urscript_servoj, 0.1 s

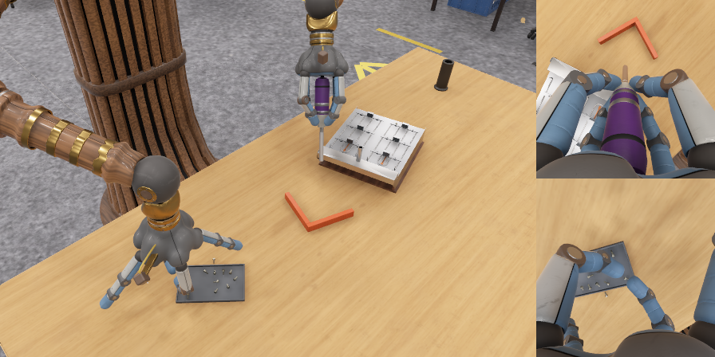R joints 55 80 -109 85 81 -70 -134, 711 -401 817, -1 0 -100, -97 23 1, 13, tips 0 -16 163, 146 0 158, 0 16 162, -146 0 158. L joints 58 67 -98 123 52 -66 154, 657 104 951, 40 -36 -84, -13 -93 34, 22, tips 0 21 177, 22 0 178, 0 -20 177, -19 0 178. Torso joints 366. Base. Camera 1260 -660 1630, -53 51 -68, 69 72 0
servoj([0.9587, 1.3918, -1.9086, 1.4762, 1.4138, -1.2230, -2.3314]) # right
rq_move(238) # right
set_thumb([0.000, -0.016, 0.163]) # right
set_index([0.146, 0.000, 0.158]) # right
set_middle([0.000, 0.016, 0.162]) # right
set_ring([-0.146, 0.000, 0.158]) # right
servoj([1.0108, 1.1630, -1.7074, 2.1492, 0.9137, -1.1567, 2.6916]) # left
rq_move(227) # left
set_thumb([0.000, 0.021, 0.177]) # left
set_index([0.022, 0.000, 0.178]) # left
set_middle([0.000, -0.020, 0.177]) # left
set_ring([-0.019, 0.000, 0.178]) # left
set_torso([0.366])
set_base([0.000, 0.000, 0.0000])

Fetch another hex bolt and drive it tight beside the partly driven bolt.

servoj([0.9603, 1.3951, -1.9102, 1.4741, 1.4176, -1.2211, -2.3912]) # right
set_ring([-0.146, 0.000, 0.157]) # right
servoj([0.9837, 1.0702, -1.7509, 2.1783, 0.7335, -1.1175, 2.7744]) # left
rq_move(246) # left
set_thumb([0.001, 0.004, 0.167]) # left
set_index([-0.009, 0.000, 0.157]) # left
set_middle([0.000, 0.006, 0.161]) # left
set_ring([0.010, -0.002, 0.159]) # left
set_base([0.000, 0.000, 0.0001])
